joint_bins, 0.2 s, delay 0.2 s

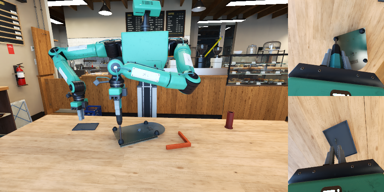R joints 58 81 -101 125 -121 60 -30, 341 -403 75, 0 0 -100, -99 12 0, 11. L joints 59 2 -69 87 57 -105 -14, 527 -98 198, -1 1 -100, -100 -2 1, 28. Torso joints 725. Base. Camera 1146 82 431, -97 -9 -24, -9 100 -1

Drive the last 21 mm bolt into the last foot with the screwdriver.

128 128 128 128 128 128 128 24 128 128 128 128 128 128 128 0 128 128 128 128
